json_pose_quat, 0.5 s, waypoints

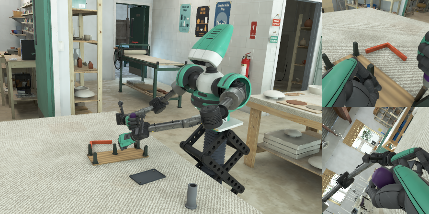R 454 -64 189, -69 71 17, 72 70 0, 0, tips 35 63 103, 20 35 71, 5 36 68, -9 33 63, -22 32 60. L 568 -34 64, -32 -55 -77, -86 51 0, 0, tips 21 -44 81, 18 -47 124, 6 -43 74, -10 -40 66, -22 -39 60. Base. Camera 1181 1371 686, -49 -84 -25, -87 49 5
{"right": {"position": [0.454, -0.064, 0.189], "rotation": [0.704, -0.249, -0.594, -0.299], "gripper": 0.000, "thumb": [0.035, 0.063, 0.103], "index": [0.020, 0.035, 0.071], "middle": [0.005, 0.036, 0.068], "ring": [-0.009, 0.033, 0.063], "little": [-0.022, 0.032, 0.060]}, "left": {"position": [0.568, -0.034, 0.064], "rotation": [0.295, 0.467, -0.816, 0.168], "gripper": 0.000, "thumb": [0.021, -0.044, 0.081], "index": [0.018, -0.047, 0.124], "middle": [0.006, -0.043, 0.074], "ring": [-0.010, -0.040, 0.066], "little": [-0.022, -0.039, 0.060]}, "base": [0.000, 0.000, 0.000]}

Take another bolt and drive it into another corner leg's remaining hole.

{"right": {"position": [0.504, -0.070, 0.200], "rotation": [0.781, -0.281, -0.487, -0.273], "thumb": [0.034, 0.065, 0.102], "index": [0.021, 0.045, 0.055], "middle": [0.006, 0.046, 0.058], "ring": [-0.010, 0.044, 0.055], "little": [-0.022, 0.042, 0.049]}, "left": {"index": [0.017, -0.048, 0.124]}}
